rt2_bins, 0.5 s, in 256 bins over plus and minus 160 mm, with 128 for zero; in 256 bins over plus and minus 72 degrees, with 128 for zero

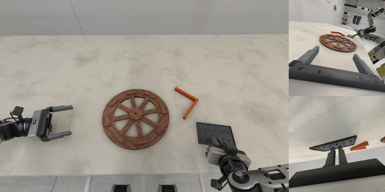R 281 -284 28, 75 -20 -63, 25 97 0, 11. L 355 308 65, 27 -96 -11, -96 -27 0, 109. Base. Head 0 53. Camera 114 0 545, 60 0 -80, 0 -100 0

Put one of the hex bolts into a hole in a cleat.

0 135 128 121 128 128 128 230 128 128 128 128 128 128 3 128 128 128 128 128
